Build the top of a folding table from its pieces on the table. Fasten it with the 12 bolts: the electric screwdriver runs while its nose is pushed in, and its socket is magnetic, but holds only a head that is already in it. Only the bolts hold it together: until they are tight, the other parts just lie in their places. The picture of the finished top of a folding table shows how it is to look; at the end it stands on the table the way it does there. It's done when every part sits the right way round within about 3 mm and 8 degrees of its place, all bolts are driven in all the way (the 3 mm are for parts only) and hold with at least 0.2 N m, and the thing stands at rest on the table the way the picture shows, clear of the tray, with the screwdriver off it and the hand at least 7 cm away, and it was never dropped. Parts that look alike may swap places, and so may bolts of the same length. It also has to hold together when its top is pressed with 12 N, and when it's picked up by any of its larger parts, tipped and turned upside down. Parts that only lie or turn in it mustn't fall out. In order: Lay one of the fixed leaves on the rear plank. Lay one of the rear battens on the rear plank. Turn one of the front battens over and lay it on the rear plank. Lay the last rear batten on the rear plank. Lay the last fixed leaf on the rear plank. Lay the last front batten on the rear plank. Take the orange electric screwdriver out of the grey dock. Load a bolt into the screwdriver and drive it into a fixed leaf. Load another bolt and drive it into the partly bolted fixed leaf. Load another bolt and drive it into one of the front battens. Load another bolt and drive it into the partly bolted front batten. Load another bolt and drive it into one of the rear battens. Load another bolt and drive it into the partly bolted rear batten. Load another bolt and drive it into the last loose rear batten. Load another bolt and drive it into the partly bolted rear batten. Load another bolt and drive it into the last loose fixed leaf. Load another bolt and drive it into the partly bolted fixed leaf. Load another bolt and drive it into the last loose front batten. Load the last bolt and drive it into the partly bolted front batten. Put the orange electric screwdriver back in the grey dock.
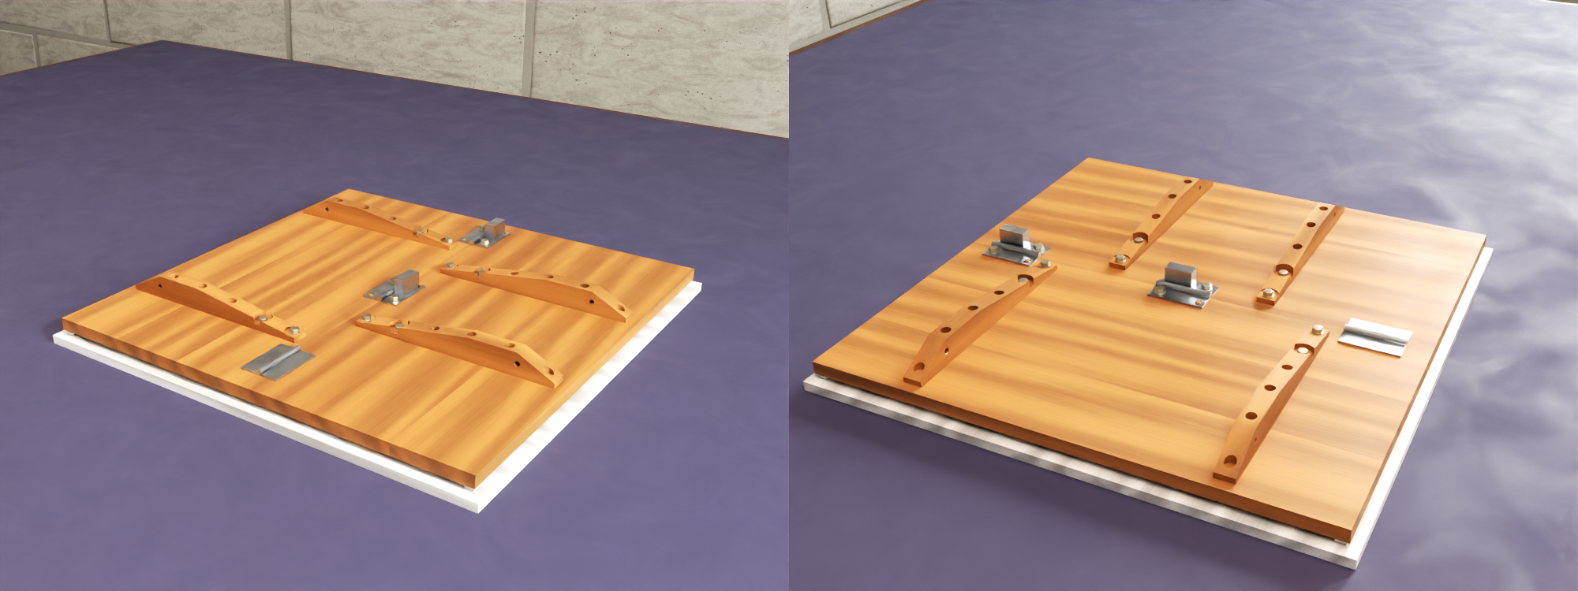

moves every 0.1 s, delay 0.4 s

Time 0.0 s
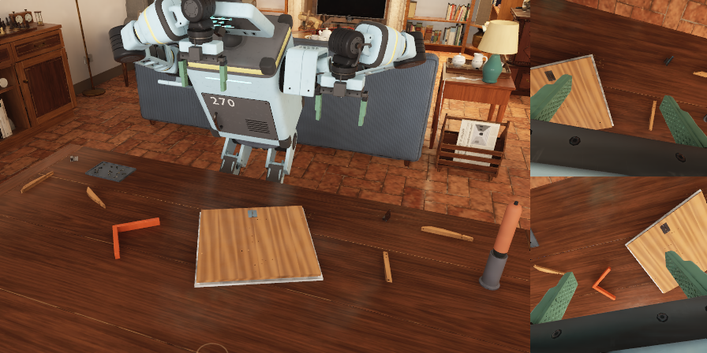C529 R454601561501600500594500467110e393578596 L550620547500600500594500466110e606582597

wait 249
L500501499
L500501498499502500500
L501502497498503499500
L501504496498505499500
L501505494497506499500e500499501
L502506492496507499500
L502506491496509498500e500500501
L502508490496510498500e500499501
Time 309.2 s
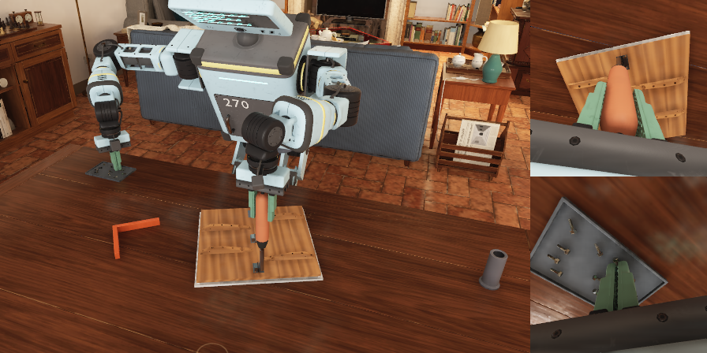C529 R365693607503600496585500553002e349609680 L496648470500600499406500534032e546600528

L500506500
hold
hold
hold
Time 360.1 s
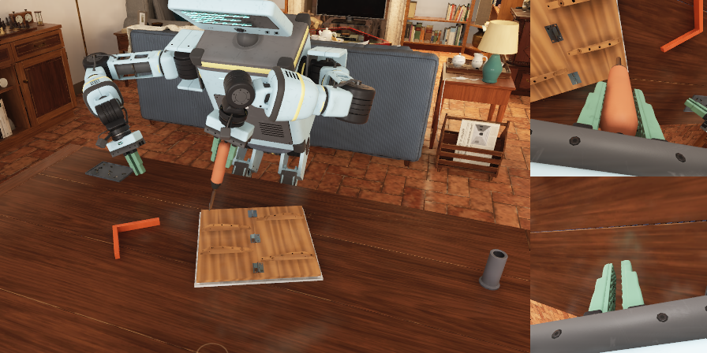C529 R393679578536591479416542535009e345615660 L471635510478597512409476533032e554598529

R472502522515539504500 L525499471496500494500
R471502523513540505500 L525500471496500494500
R472502522511539506500 L524502472496500494500
R473503520510536506500 L520504475497500495500
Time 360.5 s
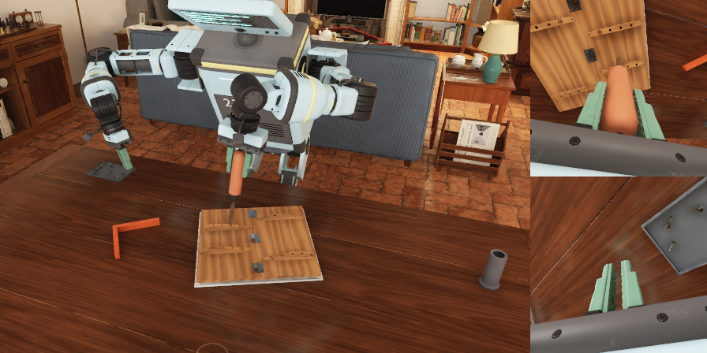C529 R382679587524596486446526580009e346613666 L481635498487599508407485533032e555596529

R478506516508530505500 L516508481497500496500
R484509512505522504500 L511511488498500497500
R491509507503513503500 L506510494
R496507503 L502508497
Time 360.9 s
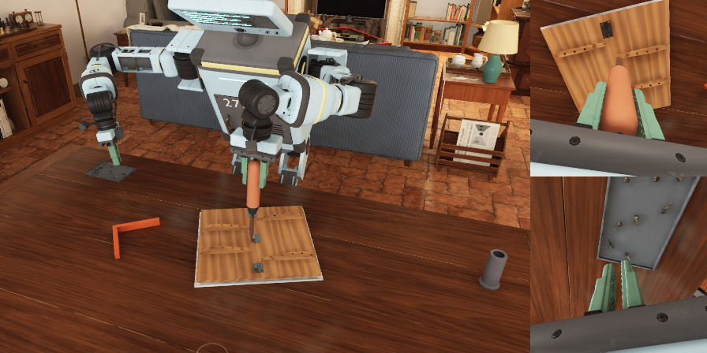C529 R368681597510599495507505600009e348610675 L493636484497600502406496534032e555595529

R499505501 L500504499
L500501500
L500499501499500499500
R501500500
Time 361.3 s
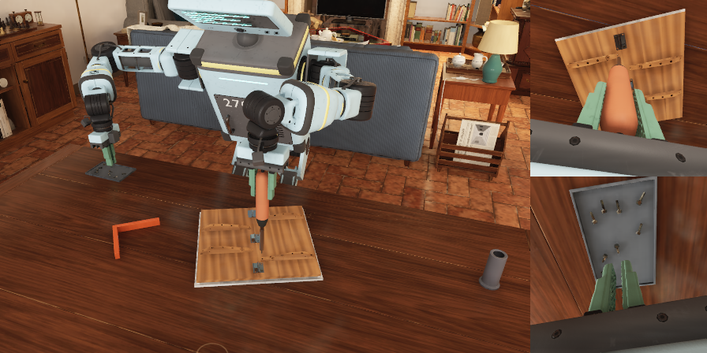C529 R363684601505600498529500596009e348610676 L496641480500600500406500534032e555597529

L499498501500500500500
hold
L500499500
hold
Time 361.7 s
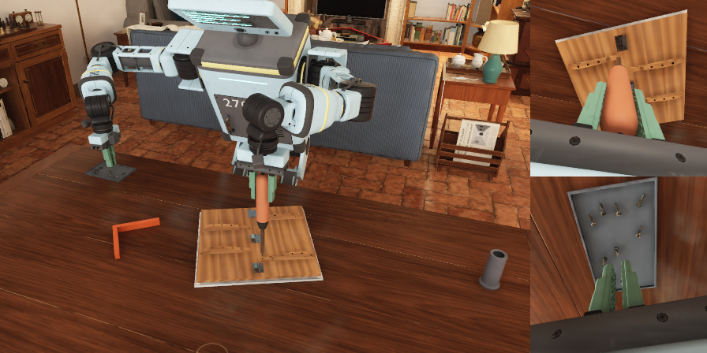C529 R363685601505600499529500596009e348610676 L496642480500600499406501534032e555597529

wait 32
L500501500
L500503500
L501504501
L501504501
L500504500
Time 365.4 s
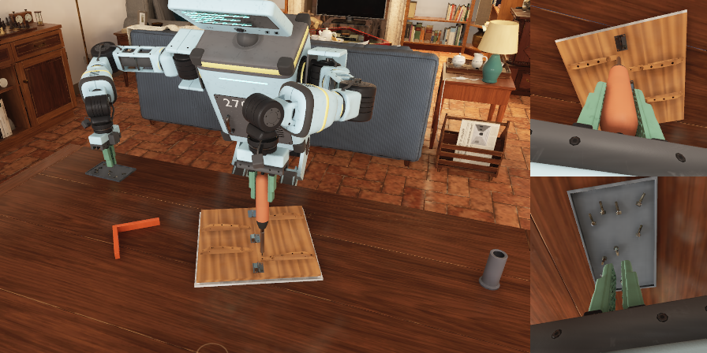C529 R363685601505600498528500596009e348610676 L496642480500600499406500534032e555597529

L500503500
L500502500
L500502500
hold
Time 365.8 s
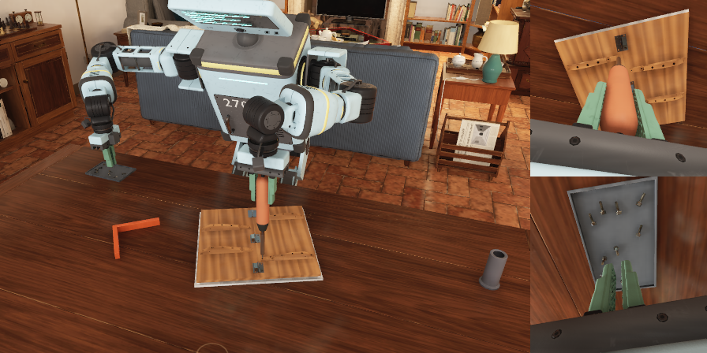C529 R363685601505600498528500596009e348610676 L496644480500600499406500534032e556598529

hold
hold
hold
hold
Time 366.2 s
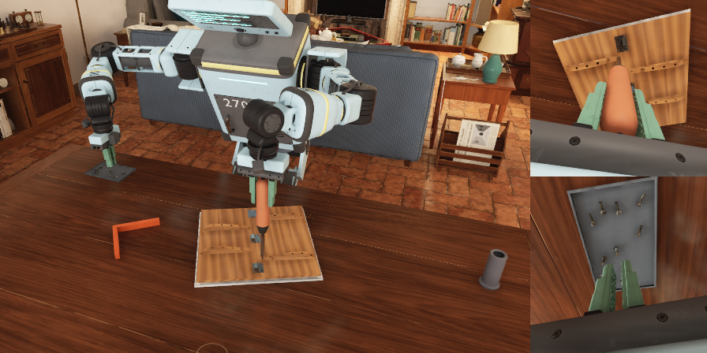C529 R363685601505600498528500596009e348610676 L496645480500600499406500534032e556599529

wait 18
R500501500 L500500500
R499504500 L500502500
R499507501 L500504500
R500510501 L500505500
R500511501 L500508500
R499511500500499500500 L500509500
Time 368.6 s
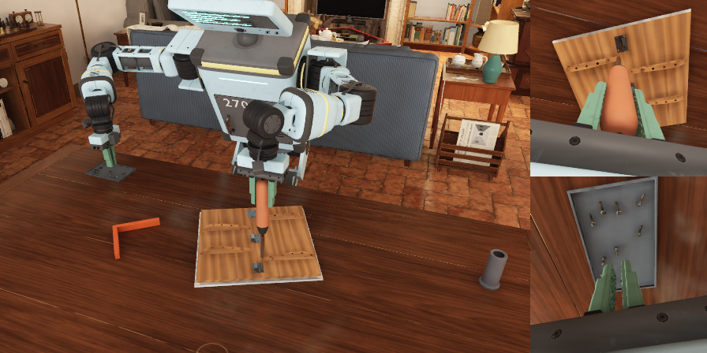C529 R363685601505600498528500596009e348610676 L496646480500600499406500534032e556599529

R499509500
R500507500
R500505499 L500507499
R500503499
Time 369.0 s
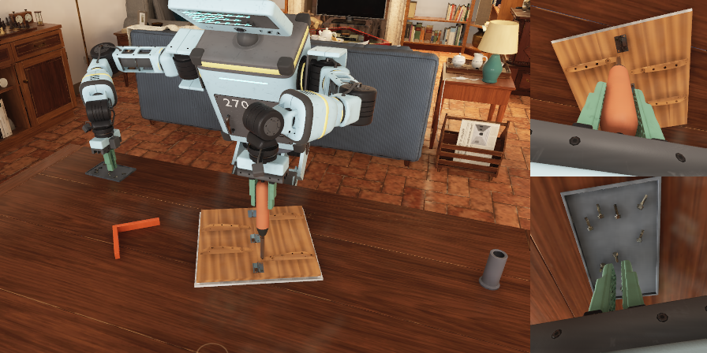C529 R363690601505600498528500596009e348611675 L496647480500600499406500534032e556600529

L500507500
R500501500500500500491
hold
hold
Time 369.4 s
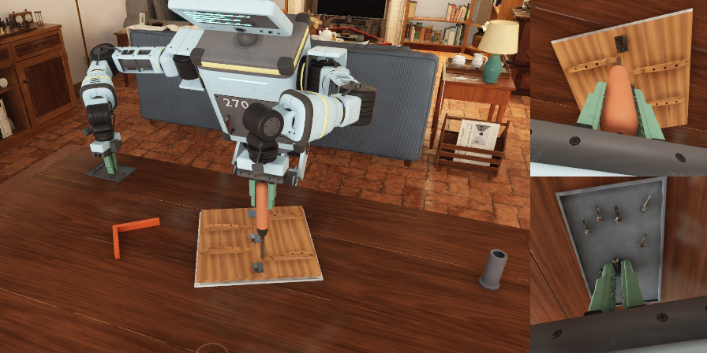C529 R363693601505600498528500596009e348611674 L496647480500600499406500534032e556600528

L500507499
hold
hold
hold
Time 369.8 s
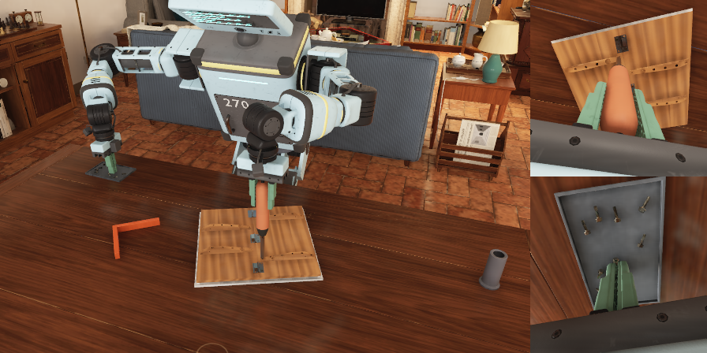C529 R363693601505600498528500596001e348611674 L496647481500600499406501534032e556600528

hold
hold
L500507500
hold
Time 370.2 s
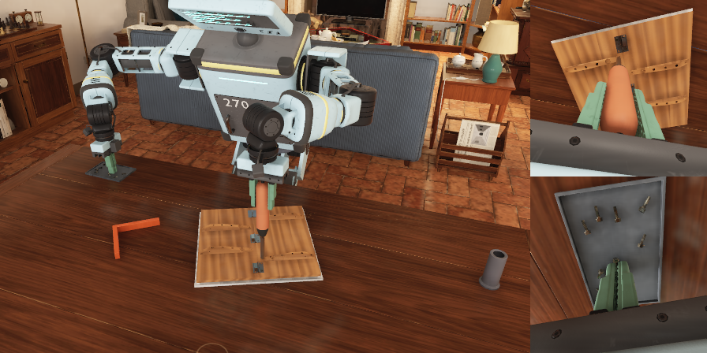C529 R363693601505600498528500596002e348611674 L496647480500600499406500534032e556600528

hold
L500507499
hold
hold
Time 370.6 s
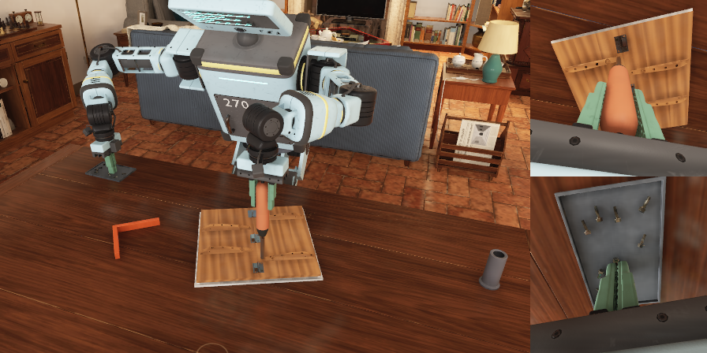C529 R363693601505600498528500596002e348611674 L496647481500600499406501534032e556600528

hold
hold
hold
hold
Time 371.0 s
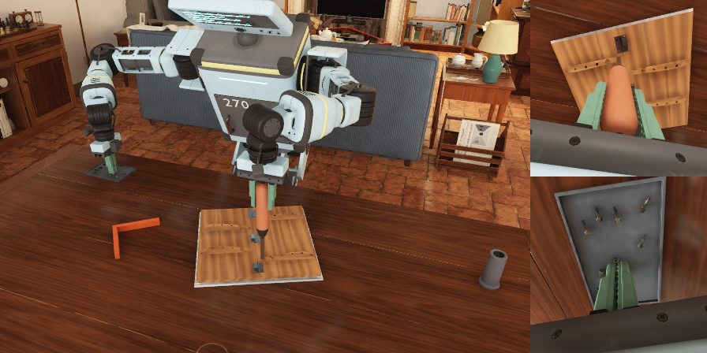C529 R363693601505600498528500596002e348611674 L496648480500600499406501534032e556600528

hold
hold
hold
hold
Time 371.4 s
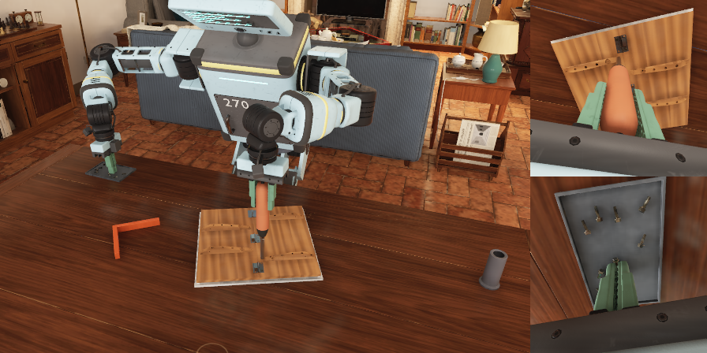C529 R363693601505600498528500596002e348611674 L496648480500600499406501534032e556600528

L500507499
hold
hold
hold
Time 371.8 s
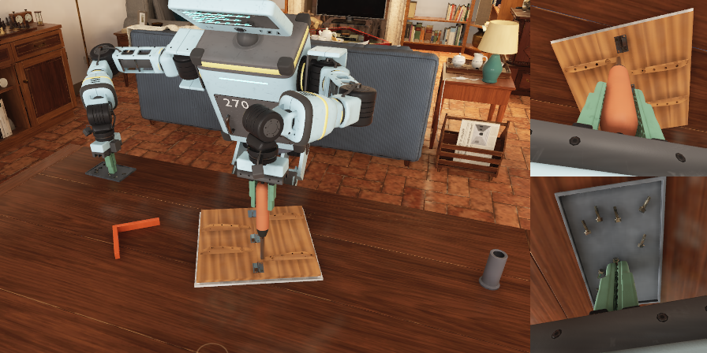C529 R363693601505600498528500596002e348611674 L496648480500600499406501534032e556600528

hold
hold
hold
L500507500
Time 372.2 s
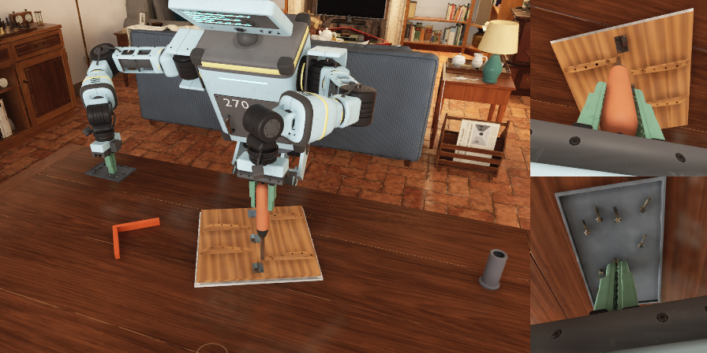C529 R363693601505600498528500596002e348611674 L496648480500600499406500534032e556600528

hold
hold
hold
hold
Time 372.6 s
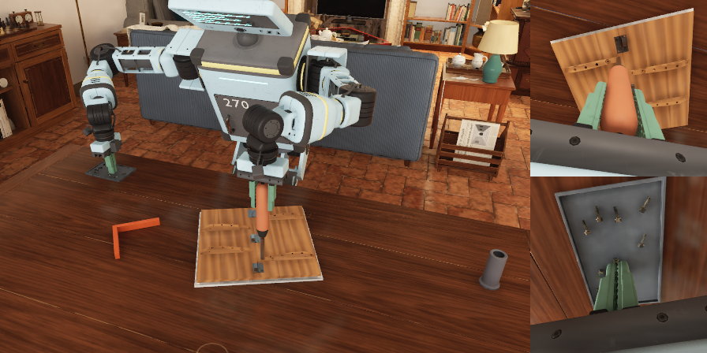C529 R363693601505600498528500596002e348611674 L496648480500600499406500534032e556600528

hold
hold
hold
hold
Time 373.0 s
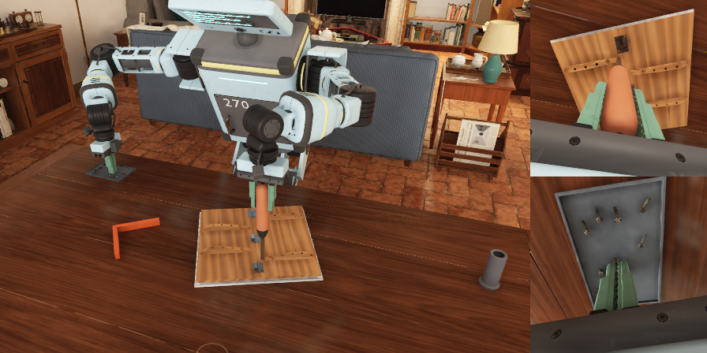C529 R363693601505600498528500596002e348611674 L496648480500600499406501534032e556600528

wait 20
R499500499 L500505499
R499498499 L500503499
R501494499500499500500 L500498500
R504489498500496500500 L500492500
R508487495499491498500 L498487502500502501500
R514488492496483496500 L494480507501504502500
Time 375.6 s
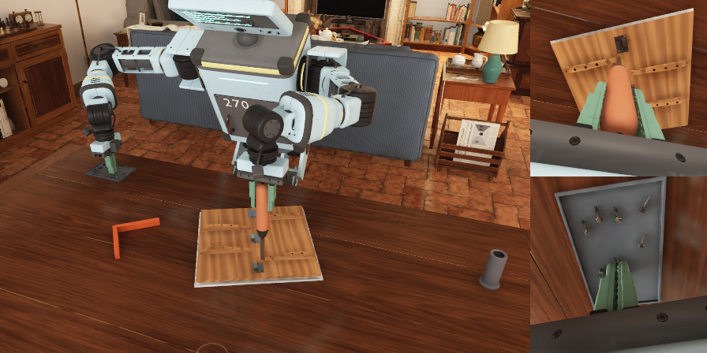C529 R363692601505600498528500596002e348611674 L496648480500600499406500534032e556600528

R520490488494475495500 L488482515501507503500
R526492485492468494500 L483487522502511505500
R530494482490464494500 L479490526503514506500
R530495482488463495500 L477492528503515507500
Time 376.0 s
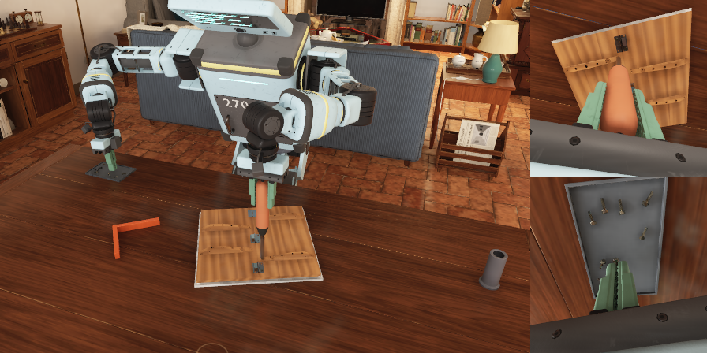C529 R365688600507600498517501598002e348611674 L495644481499600500407499536032e556598529

R529496482487463495500 L475493530502516507500
R528496482486464496500 L476494530502516508500
R528496480485464497500 L475494530502516508500
R527497480484464498500 L475494529501516508500
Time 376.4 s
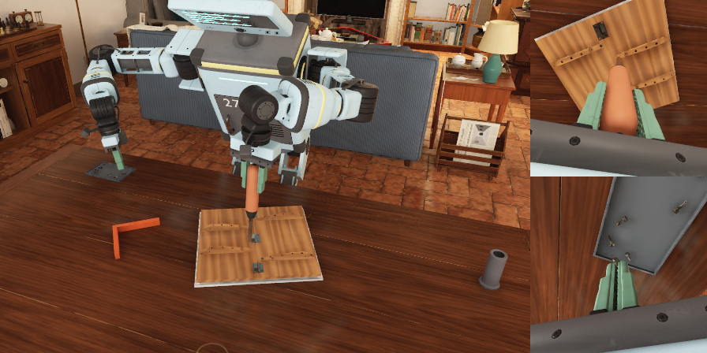C529 R377684593518598490469515594002e347613670 L487639491492600504415491552032e556598529

R527497480482464498500e499504484 L474494530501516509500
R527497480481466498500 L475494530500516509500
R527497478480466499500 L475495530500516509500
R527498478479466500500 L475495530500515509500e493503499
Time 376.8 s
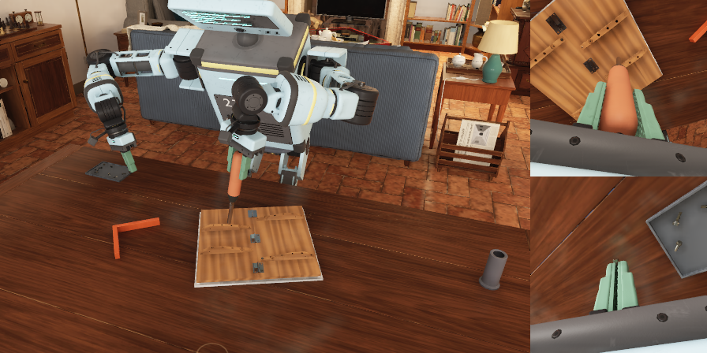C529 R388683586529594483430532564002e346615666 L478636503483598509429482568032e556599529

R527497477478467501500 L475496530499515510500
R527497476477468502500 L475495531499515510500
R527497476476469502500e503509478 L475495530499515510500
R527498475475470502500 L475497529498515510500
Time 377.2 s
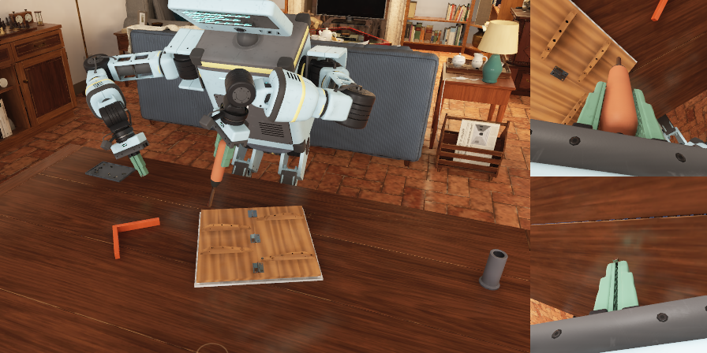C529 R400681576541588476411544509002e346618658 L467634516473595514451474583032e554601528

R526498475475472503500 L477499527498513509500
R525498477476475503500 L480503523498510507500
R520497481480480503500 L483506517499507505500
R513498487485486502500 L488509511499504503500
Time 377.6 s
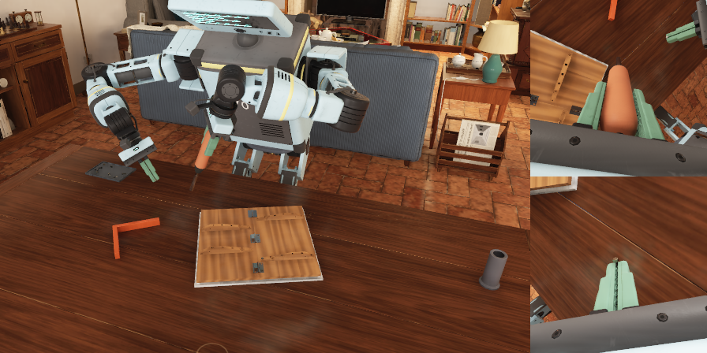C529 R413680564554579469423531445002e347624646 L455632531462590521479470593032e548605528

R508499493491492501500 L492509506500501502500
L496506503
L498504502
R500500500500500500500
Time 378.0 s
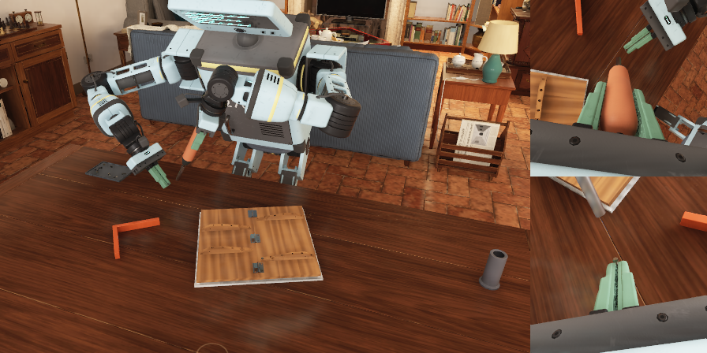C529 R422679555561571465444507417002e349628640 L447634540457587524494471595032e544607528

hold
R500499501
R500499501
hold
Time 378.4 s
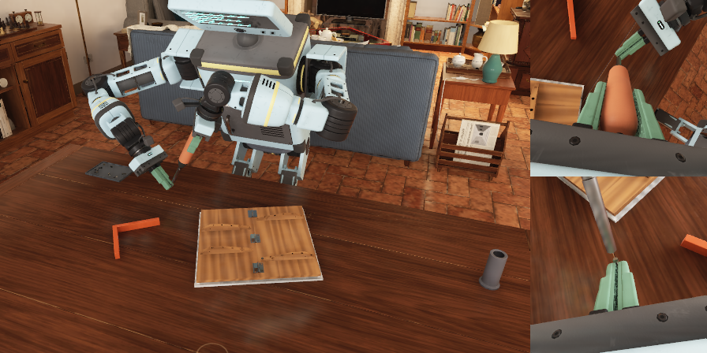C529 R424679553563569464450500413002e349629638 L445637542456587525496471596032e543609528

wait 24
L500500500
L498502500
L497503501
L497503502
L498502502
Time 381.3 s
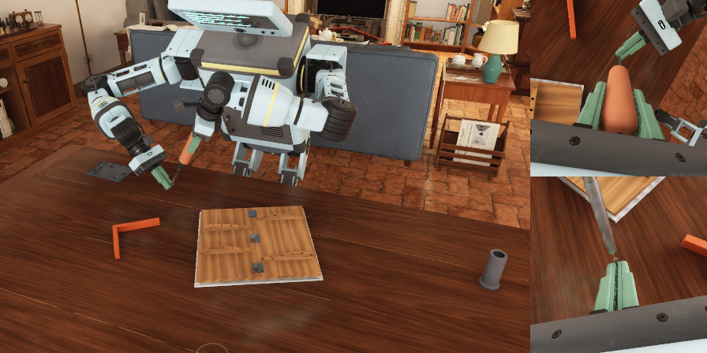C529 R424679554563569464450500413002e349629638 L444638542456587525496471596032e543609528

L499501501
L499500500501497500500
L500500500504491498500
L500500500507487496500
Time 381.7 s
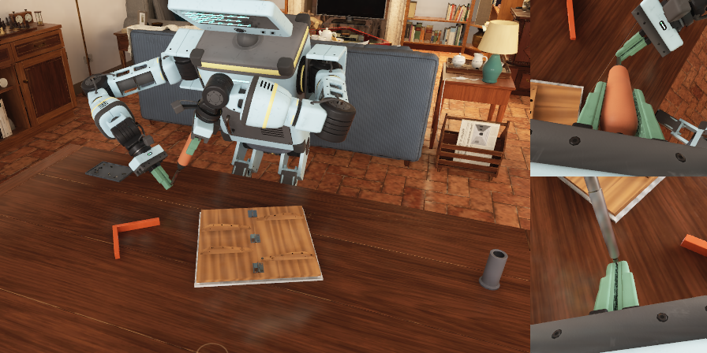C529 R424679554563569464450500413002e349629638 L443639542456587524496471596032e542610528

L500500500508485496500
L500500500508484496500
L500500500508484495500
L499500500508484495500
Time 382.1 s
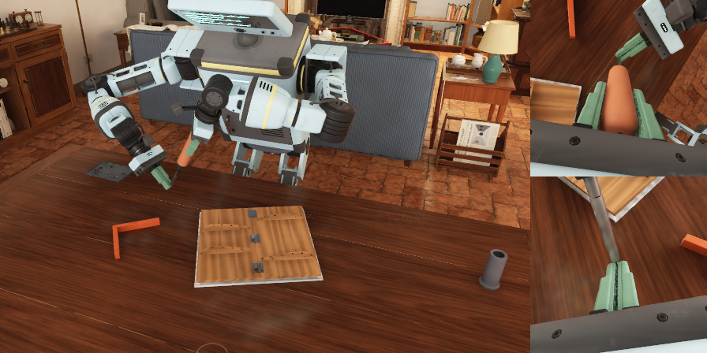C529 R424679554563569464450500413002e349629638 L443640542456587524487467593032e542610528

L500500500508484496500
L500500500507484496500
L500499500507485496500e501494500
L500499500507485496500
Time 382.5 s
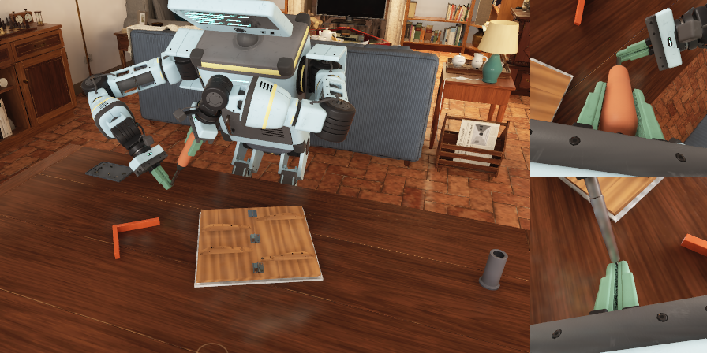C529 R424679554563569464450500413002e349629638 L443640542457587525462458582032e542609528

L500499500508484496500
L500499500508484495500
L500499500507484495500
L500499500507484496500
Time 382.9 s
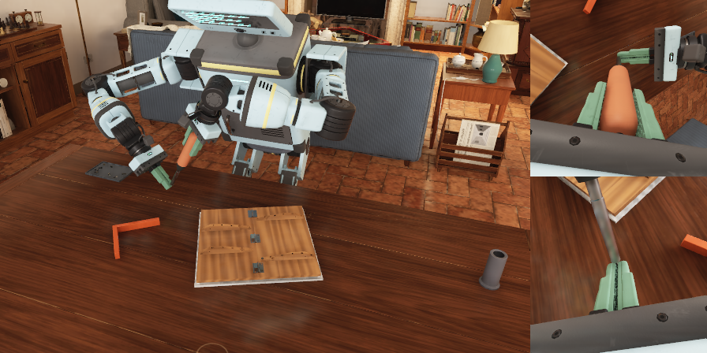C529 R424679553563569464450500413002e349629638 L443640542457587525442452566032e542608528

L500499500507484496500
L500499500506487497500
L500499500503493498500
hold
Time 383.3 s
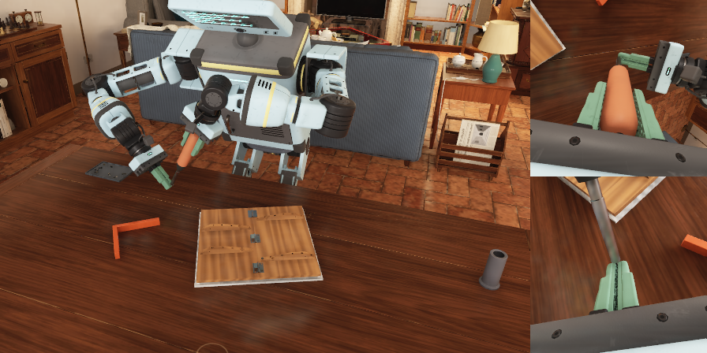C529 R424679554563569464450500413002e349629638 L443640543457587524425450543032e542607528

hold
hold
hold
hold
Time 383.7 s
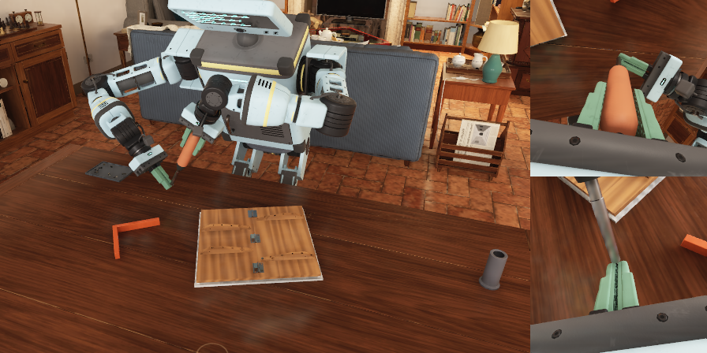C529 R424679554563569464450500413002e349629638 L443640543457587524417451527032e542606528

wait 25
R500501500500500500514
R500501500500500500508
hold
L500499500
hold
hold
